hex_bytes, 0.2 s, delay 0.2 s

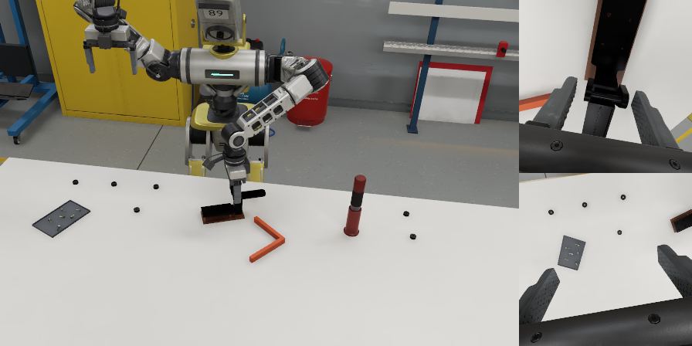R -403 608 1329, 0 100 0, 100 0 -2, 110. L -54 968 1225, 1 100 0, -23 0 97, 62. Base. Camera 1055, 1 59 81, 100 -2 0

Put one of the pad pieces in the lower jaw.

80080080080080080000074C8166EE7B18987C66FF800800800
